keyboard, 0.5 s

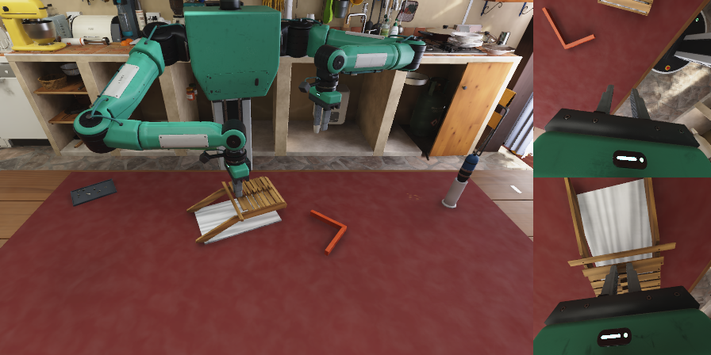R -91 590 717, 0 100 0, -40 0 92, 17. L 185 421 868, -1 100 0, -42 0 91, 32. Base. Camera 700, 0 60 80, 100 -1 0

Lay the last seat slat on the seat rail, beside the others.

R> d1 f3 x8
